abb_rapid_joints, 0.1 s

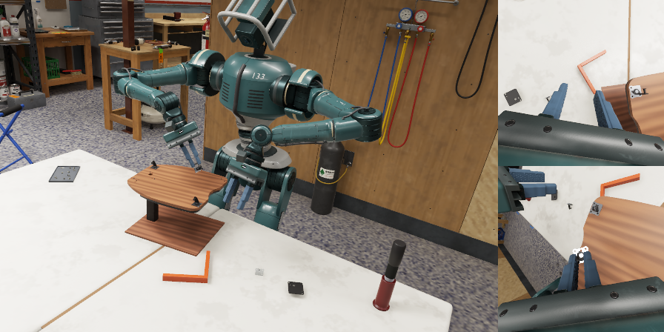R joints 82 33 -87 109 -85 58 29, 407 20 278, -3 57 -82, 67 -59 -44, 11. L joints 93 59 -105 121 -120 63 62, 473 219 235, 46 -8 -89, -16 -99 0, 44. Torso joints 465. Base. Camera 1336 731 808, -80 -44 -41, -52 85 10
T_ROB_R: MoveAbsJ [82.3,33.5,-86.7,109.1,-84.7,58.2,29.2], vmax, fine, tool0;
T_ROB_R: g_MoveTo 10.9;
T_ROB_L: MoveAbsJ [92.8,59.1,-105.4,121.4,-120.2,63.0,62.1], vmax, fine, tool0;
T_ROB_L: g_MoveTo 44.3;
Set_torso [464.7];
Set_base [0.0,0.0,0.0];

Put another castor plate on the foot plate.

T_ROB_R: MoveAbsJ [81.1,32.6,-88.3,113.5,-88.5,57.7,18.6], vmax, fine, tool0;
T_ROB_R: g_MoveTo 0.0;
T_ROB_L: MoveAbsJ [89.5,59.4,-107.9,115.3,-115.6,60.9,64.8], vmax, fine, tool0;
